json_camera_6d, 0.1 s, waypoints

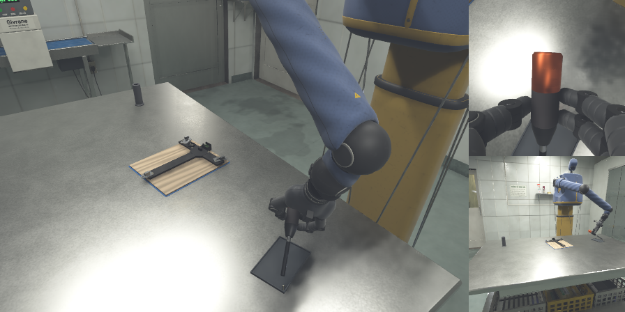R 154 162 813, -11 48 87, 96 28 -3, 29, tips 0 -29 175, 15 23 177, -15 23 177. Base. Camera 669, 0 -84 -54
{"arm": {"position": [0.154, 0.162, 0.813], "rotation": [0.261, -0.832, 0.490, 0.959, 0.280, -0.035], "gripper": 0.029, "thumb": [0.000, -0.029, 0.175], "index": [0.015, 0.023, 0.177], "middle": [-0.015, 0.023, 0.177]}, "base": [0.000, 0.000, 0.000]}

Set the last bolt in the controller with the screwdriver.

{"arm": {"position": [0.149, 0.169, 0.815], "rotation": [0.203, -0.834, 0.514, 0.968, 0.251, 0.026], "gripper": 0.015, "thumb": [0.000, -0.010, 0.169], "index": [0.015, 0.008, 0.172], "middle": [-0.015, 0.009, 0.172]}, "base": [0.000, 0.000, 0.000]}
